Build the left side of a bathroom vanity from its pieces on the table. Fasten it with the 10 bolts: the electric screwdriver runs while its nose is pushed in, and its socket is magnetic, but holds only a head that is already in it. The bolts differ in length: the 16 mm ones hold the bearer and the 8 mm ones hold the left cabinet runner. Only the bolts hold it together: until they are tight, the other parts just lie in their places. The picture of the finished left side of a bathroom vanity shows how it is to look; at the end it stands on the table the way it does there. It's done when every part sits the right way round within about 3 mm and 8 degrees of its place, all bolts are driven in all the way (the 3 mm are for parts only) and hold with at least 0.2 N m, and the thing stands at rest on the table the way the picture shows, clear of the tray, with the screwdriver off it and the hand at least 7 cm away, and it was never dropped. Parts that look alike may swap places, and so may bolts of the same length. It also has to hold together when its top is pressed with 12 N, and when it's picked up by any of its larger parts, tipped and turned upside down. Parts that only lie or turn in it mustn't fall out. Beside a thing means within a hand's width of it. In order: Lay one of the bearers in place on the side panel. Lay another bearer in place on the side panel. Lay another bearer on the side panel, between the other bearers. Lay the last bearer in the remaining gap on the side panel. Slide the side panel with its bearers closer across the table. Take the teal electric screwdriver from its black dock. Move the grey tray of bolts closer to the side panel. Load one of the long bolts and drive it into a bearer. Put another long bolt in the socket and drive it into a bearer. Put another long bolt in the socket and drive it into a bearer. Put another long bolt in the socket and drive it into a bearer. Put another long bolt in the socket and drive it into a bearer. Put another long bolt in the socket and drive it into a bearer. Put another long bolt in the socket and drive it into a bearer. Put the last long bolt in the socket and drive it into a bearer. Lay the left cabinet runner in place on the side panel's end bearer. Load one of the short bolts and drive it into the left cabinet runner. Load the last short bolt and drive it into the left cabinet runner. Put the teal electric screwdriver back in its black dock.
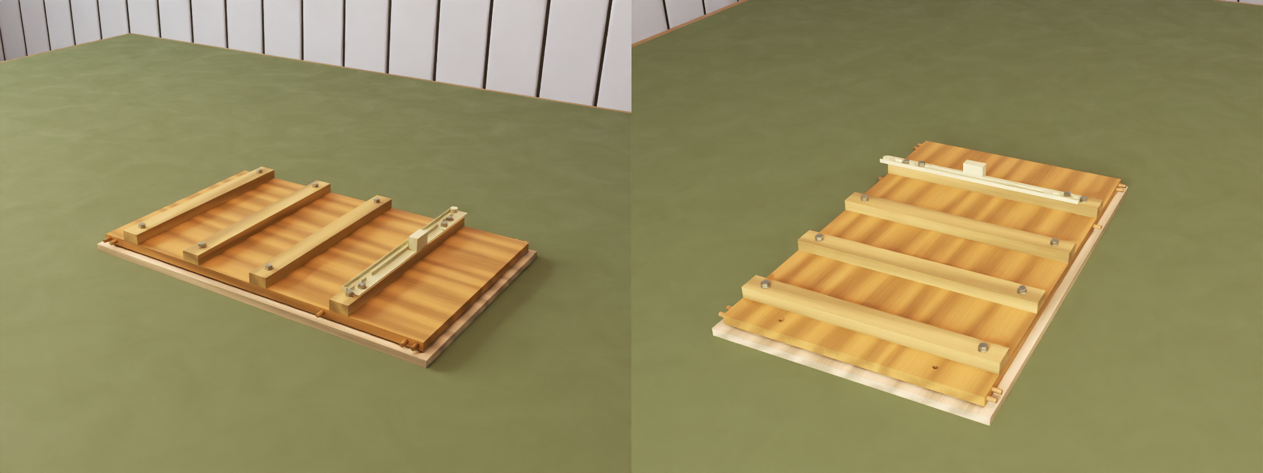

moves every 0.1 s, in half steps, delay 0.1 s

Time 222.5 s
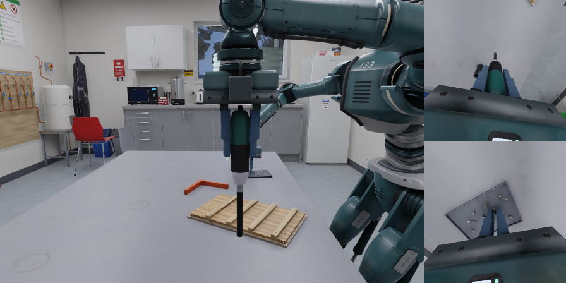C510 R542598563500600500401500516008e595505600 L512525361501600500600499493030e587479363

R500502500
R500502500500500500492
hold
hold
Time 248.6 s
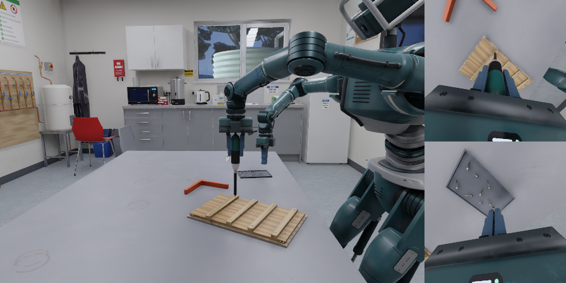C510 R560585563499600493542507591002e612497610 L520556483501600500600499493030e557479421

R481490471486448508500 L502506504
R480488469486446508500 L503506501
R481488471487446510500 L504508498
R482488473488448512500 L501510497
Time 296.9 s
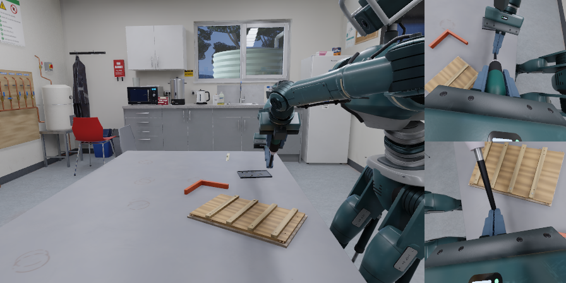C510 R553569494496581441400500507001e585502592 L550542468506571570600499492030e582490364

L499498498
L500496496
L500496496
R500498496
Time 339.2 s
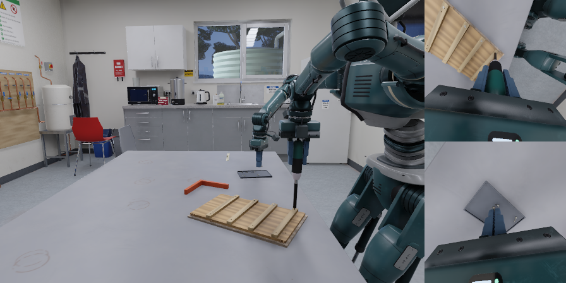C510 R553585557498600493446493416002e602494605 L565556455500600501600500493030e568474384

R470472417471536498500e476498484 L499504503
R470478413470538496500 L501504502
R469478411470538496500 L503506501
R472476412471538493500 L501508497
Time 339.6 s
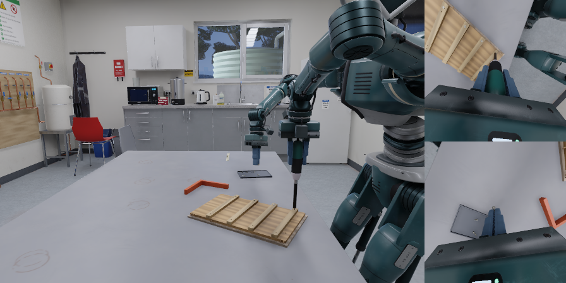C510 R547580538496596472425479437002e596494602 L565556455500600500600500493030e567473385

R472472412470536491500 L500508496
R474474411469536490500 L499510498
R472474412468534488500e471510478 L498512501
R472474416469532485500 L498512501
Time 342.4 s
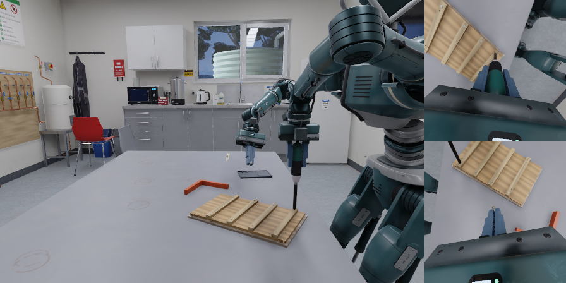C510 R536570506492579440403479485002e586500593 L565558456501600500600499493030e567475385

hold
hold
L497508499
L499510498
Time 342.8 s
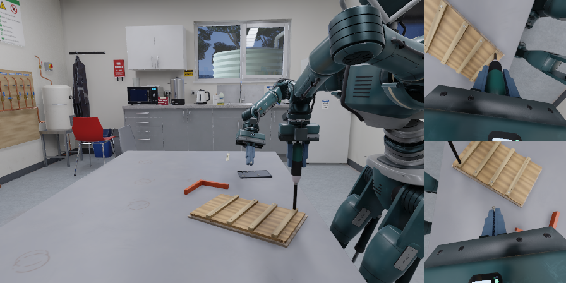C510 R536570506492579440403479485002e586500593 L565558456501600500600499493030e567475385

hold
hold
L500510500
hold
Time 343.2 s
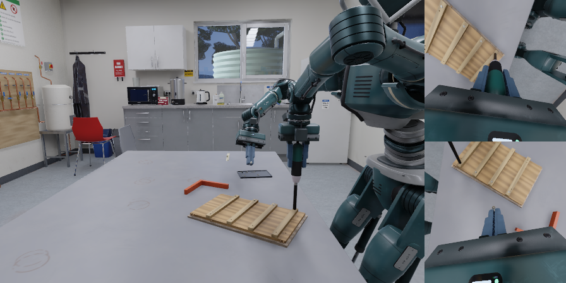C510 R536570506492579440403479485002e586500593 L565558455501600501600499493030e567475385

L500512500
hold
hold
hold
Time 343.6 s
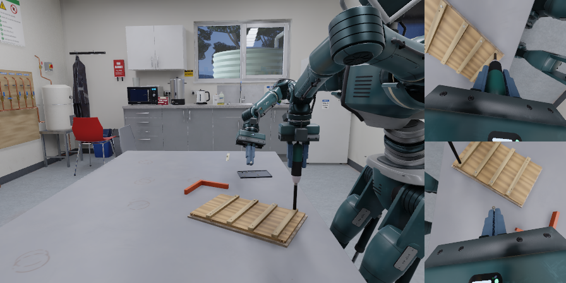C510 R536570506492579440403479485002e586500593 L565558456500600500600500493030e567475385

hold
hold
hold
L497512499
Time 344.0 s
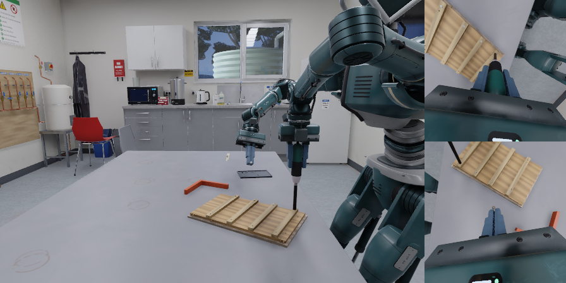C510 R536570506492579440403479485002e586500593 L565558456500600500600500493030e567475385

hold
hold
hold
hold
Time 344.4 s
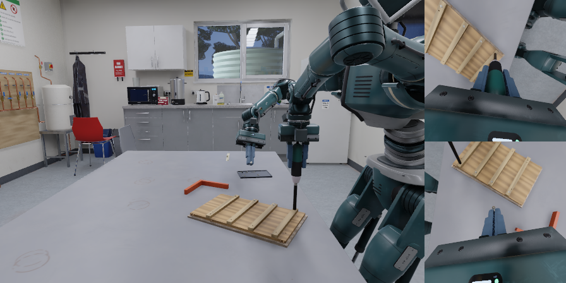C510 R536570506492579440403479485002e586500593 L565558455501600500600499493030e567475385

hold
hold
hold
hold
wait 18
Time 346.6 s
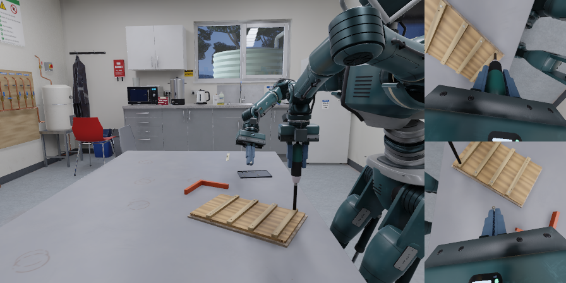C510 R536570506492579440403479485002e586500593 L565558455501600500600499493030e567475385

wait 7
L500510500
L498504501500500500500e498496505
L498500501
L498498501
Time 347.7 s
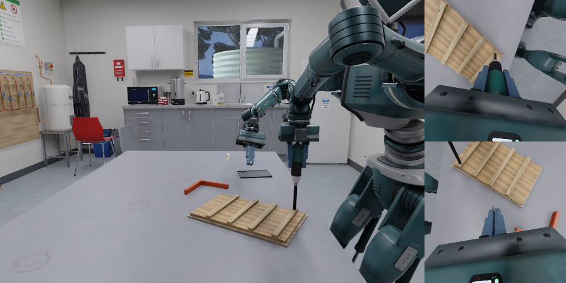C510 R536570506492579440403479485002e586500593 L564558456501600500600499493030e567474385

L500498496504500500500
L498500481515500500500
R500500500 L498502466528500499500
L497504458536500497500
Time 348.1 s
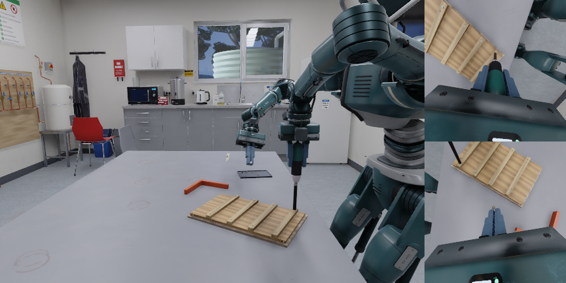C510 R536570506492579440403479485002e586500593 L564557453502600508600499493030e573477375

L497506458536500497500
L497510458536500497500
L498512460534500498500
L496510467530500498500
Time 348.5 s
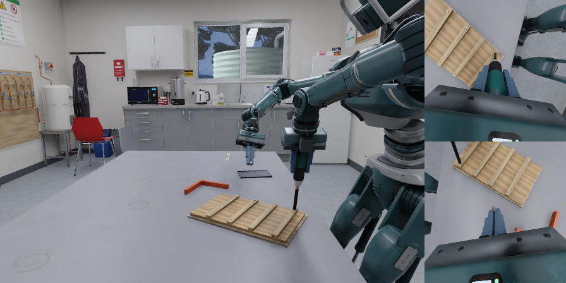C510 R536570506492579440403479485002e586500593 L564559444504594535600499493030e593485357

R499500498 L497506473523500498500
R499502492 L496504476522500499500
R497500479 L493498475520500500500
R498500455 L488490477513500499500
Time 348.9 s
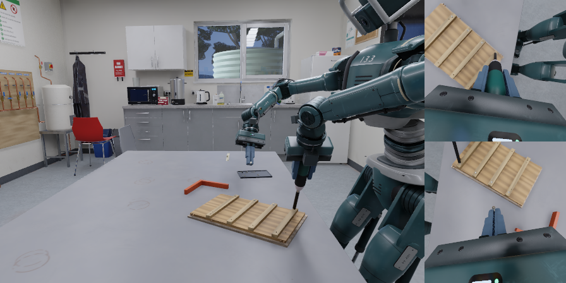C510 R536570505492579440403479485002e585500592 L563560438504585552600499493030e605489351

R497500434 L478480479508500499500
R496500417 L463468475508500499500
R494496407 L450456465511500500500
R493496400e451492428 L440454459511500500500
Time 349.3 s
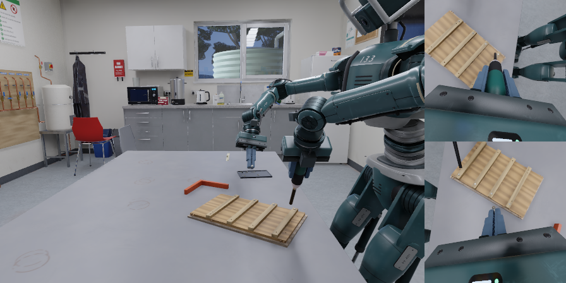C510 R535570489492579440403479485002e576500580 L557555432505581558600499492030e607489350

R493498400 L435454456511500500500e491488504
R493500405 L433456457513500499500
R492502407 L433456457513500499500
R493502409 L436456458511498500500
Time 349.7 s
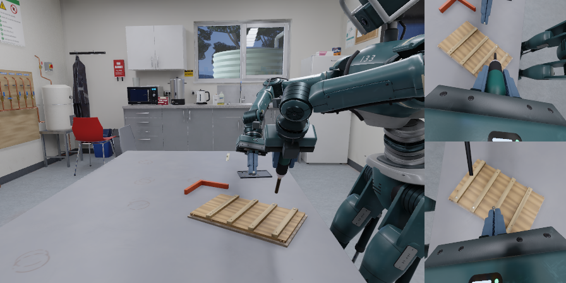C510 R534569468492580440403479485002e567500563 L542545423506575565600499492030e604487351

R492498416 L442458467509498500500
R497500438 L458474484509500500500
R499502463 L475492498
L491504508
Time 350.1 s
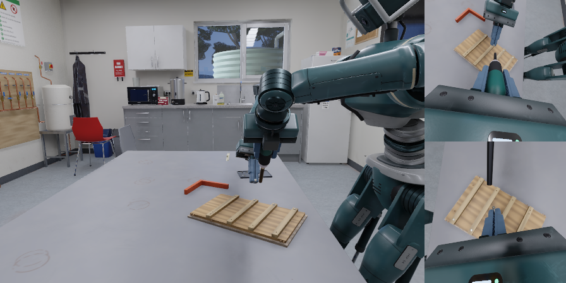C510 R533570452492580440403479485002e564501550 L532538417506571570600499492030e599486354

R499498498 L500506511
L501504508502500499500
R502500499
hold
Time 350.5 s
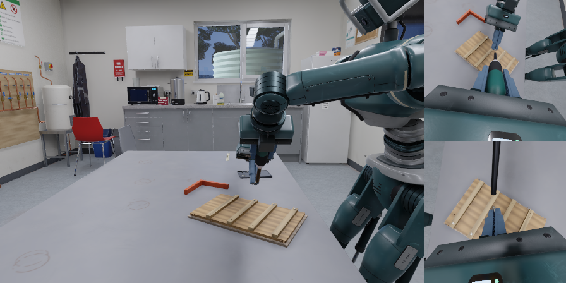C510 R533570451492579440403479485002e564501550 L531539419506570571600499492030e598487354

hold
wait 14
L501500502
L499500507
L498502514
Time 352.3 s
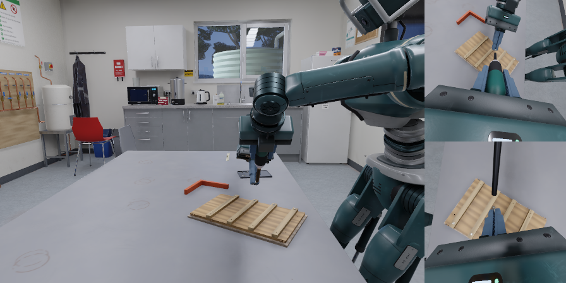C510 R533570451492579440403479485002e564501550 L531539419506570571600499493030e597487354

L498504521
L500504520
L501502513
L501502506
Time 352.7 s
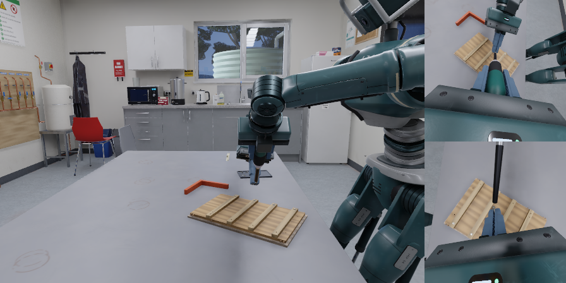C510 R533570451492579440403479485002e564501550 L530540423506570571600499492030e596487355

L501504506
L501504506
L502502504
R500498500 L503500503
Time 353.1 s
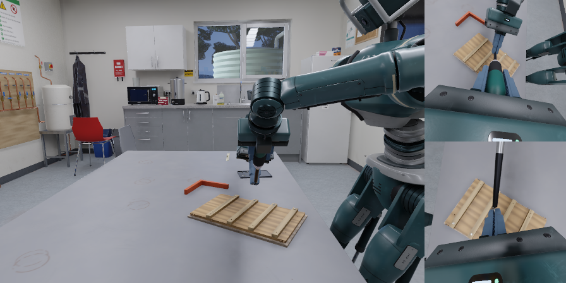C510 R533570451492579440403479485002e564501550 L531541424506570571600499492030e595487355

L505500502e500492500
R500498500 L503500503
L503500503
R502500499499504498500 L505502502
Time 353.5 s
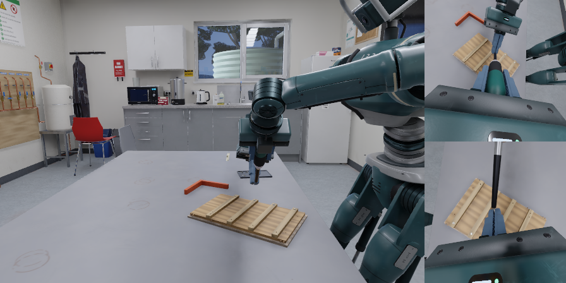C510 R533570451492580440403479485002e564500550 L531541424505571571600500493030e596486355

R504498498499514487500 L503502501
R504498498498522477500 L503502503
R504498498497526473500 L502502504
R505496496496526476500 L502502504
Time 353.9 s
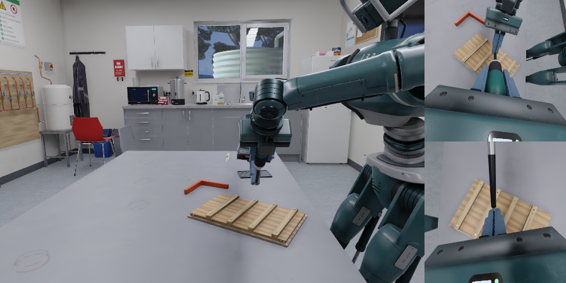C510 R534570452495580441400491496002e564501550 L532542424505570571600500493030e596486355

R503496497498516486500 L501506506
R500496496498506495500 L501508508
L502510510
L502510510
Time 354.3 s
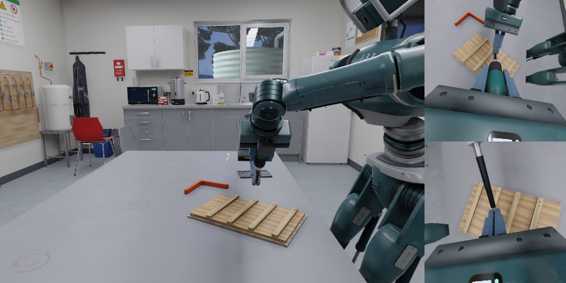C510 R534570452496580441400500506002e564501550 L531542425505570571600500493030e596486355

L502508510
L502508510
L502502504
L502498499
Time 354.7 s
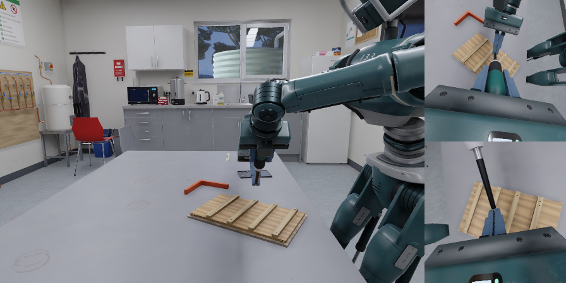C510 R534571452496581441400500507002e564501550 L531543426506570571600499493030e595487356

L501496497
L501496497
hold
hold
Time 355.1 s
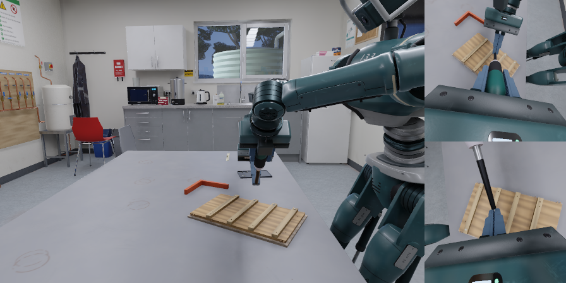C510 R534570451496580440400500506000e564501549 L531542425506570571600499493030e596486355

hold
hold
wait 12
R499498498498500501515
R499498498498500501511
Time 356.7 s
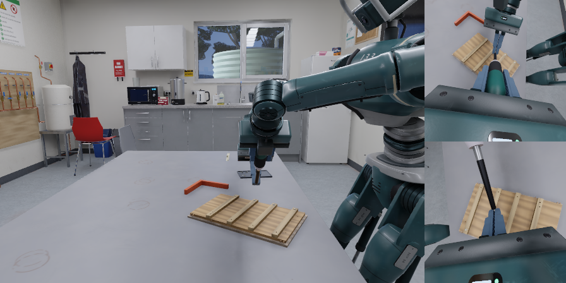C510 R534570451496580440400500506002e564501549 L531542425506570571600499493030e596487355

hold
R502500499 L498498501
hold
hold
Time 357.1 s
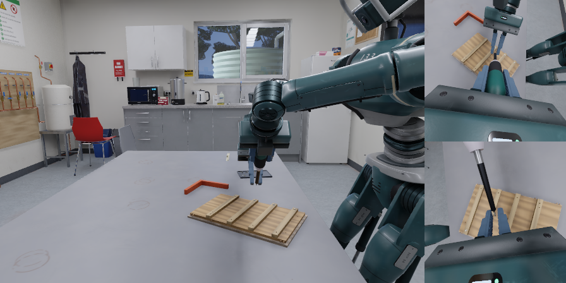C510 R534570451496580440400500506013e564501550 L532542425506570571600499492030e595487355

L499496498
L499490492
L500482485
R500500504 L499476478496500502500
R500500511 L500476476489500500500
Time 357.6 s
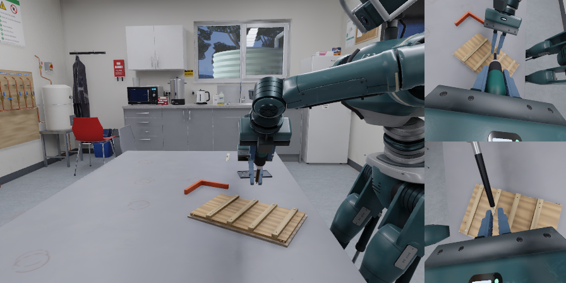C510 R534570451496580440400500506013e564501550 L531539422506571570600500492030e597486355

R501500528 L510488483478500501500
R504502549503498503497 L520500491466500502500
R505504572508494508506 L526506499458500503500
R507508591514490511500 L525508502453500503500
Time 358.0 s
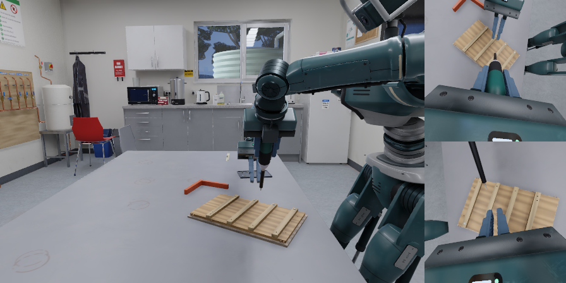C510 R535570461495581442400497504009e566499558 L535539420504586551600499493030e598482354

R507512600520486515500 L525512502451500504500
R507516604524482520500 L523512503451500504500e473470518
R508512603527478521500 L522512501453500503500
R512510602529478520500 L522512499460500502500
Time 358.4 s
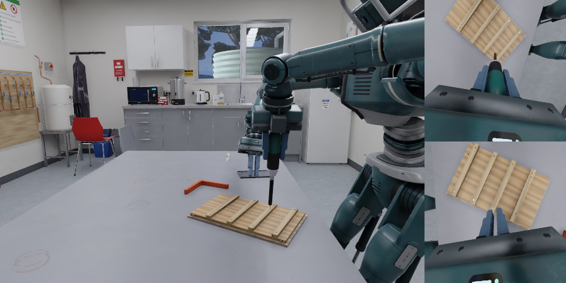C510 R536573484489589455402483490009e570493571 L540542420502599516600500493030e592477358

R513510599528478518500e520462541 L517520499470500502500
R513508599530478518500 L511526500483500501500
R514510601530478518500 L506526499
R515514603531478515500 L503518501
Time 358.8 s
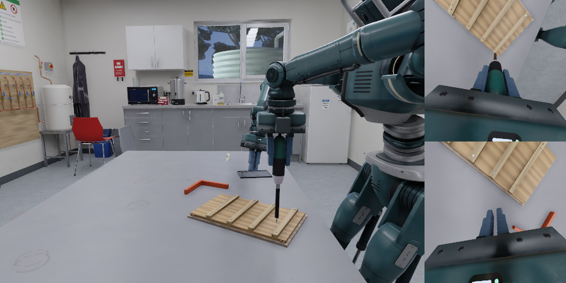C510 R539575506482594472409474469009e575485581 L543547419501600501600499493030e588475361

R515512605530476513500e535492546 L501506502500500500500
R515512605530476513500e542506551 Le499502503
R515512605532478512500e548518553
R513510604531478510500 Le499494503
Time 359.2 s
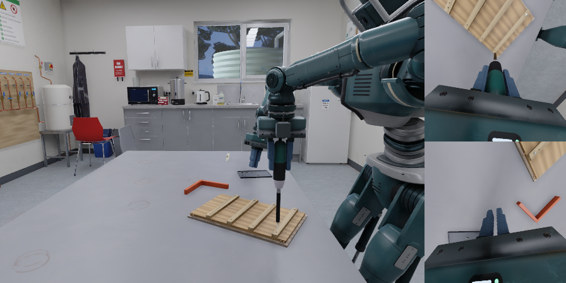C510 R542578529475596490419474448009e584486592 L542548420501600501600499493030e588476361

R512514606532476508500e548516544
R507510606533476510500e555526546
R510516607534478507500 Le498500501
R508510603533478505500e552518534
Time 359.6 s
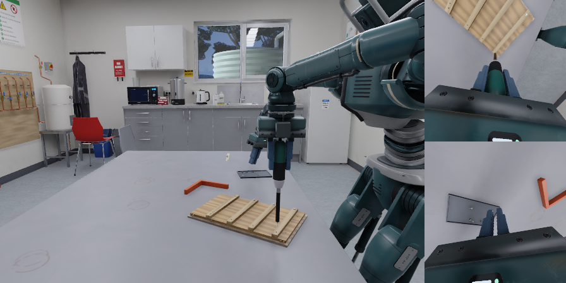C510 R544581552469595509431484429009e595488601 L543548420501600501600499493030e588476361

R509512599533480505500 Le496494502
R512524591529482502500e544522525
R504528564521486504500
R506542539513492501500e516534506
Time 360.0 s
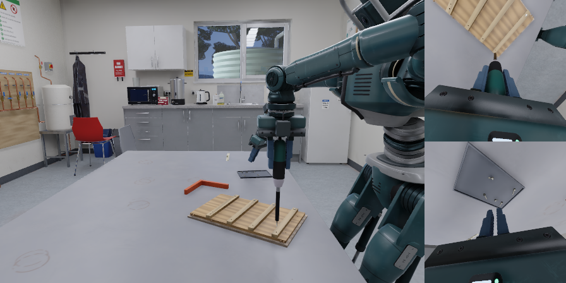C510 R546585571464590524442498419009e604493606 L543549420501600501600499493030e588476361

R500532515
R501524506
R500510500
hold
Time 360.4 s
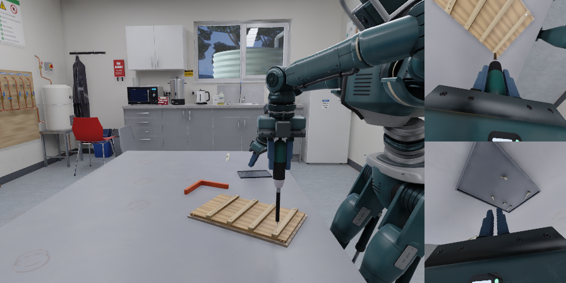C510 R546590573464590525443500418009e604496606 L543548420501600501600499493030e588476361

hold
R500500500
hold
hold
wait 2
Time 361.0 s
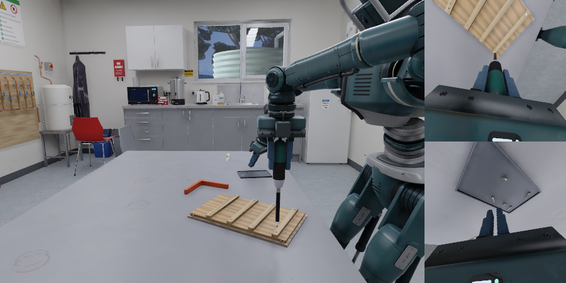C510 R546590573464590525443500418009e604496606 L543548420501600501600499493030e588476361

hold
hold
hold
hold
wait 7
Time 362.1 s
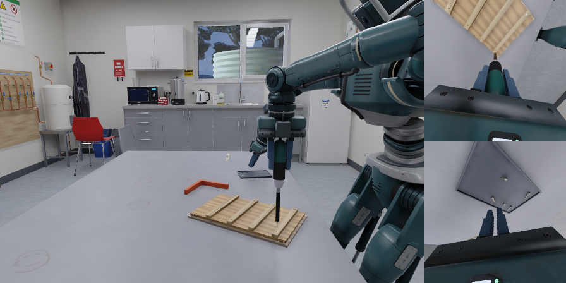C510 R546590573464590525443500418009e604496606 L543548420501600501600499493030e588476361

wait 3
R502504499 L501500502
R504512498500498500500 L500504504
R505520496 L499510507
R505524496500498500500 L500512509
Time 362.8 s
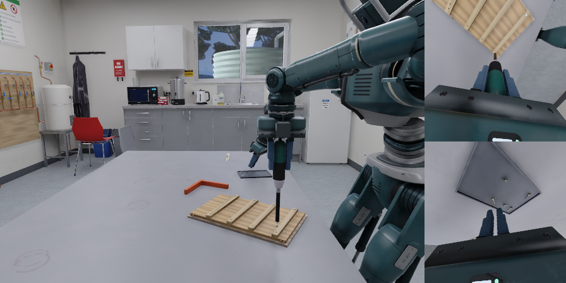C510 R546592573464590525444500417009e603497606 L543549420501600501600499493030e587476362

R503524497 L501512506
R501518497 L500508504
R499512498 L499504503
L498504501
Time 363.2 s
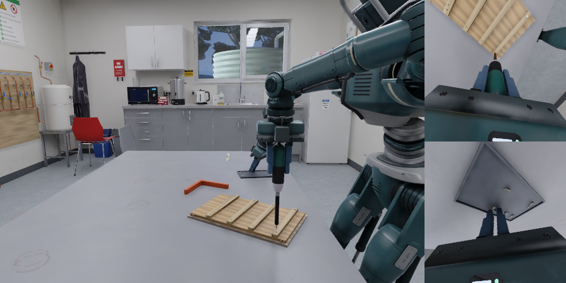C510 R547596572463590525444500417009e602500604 L542552422501600501600499493030e586477363

R500504500500498500491 L500504500
L502502499
L502500499
L498500501
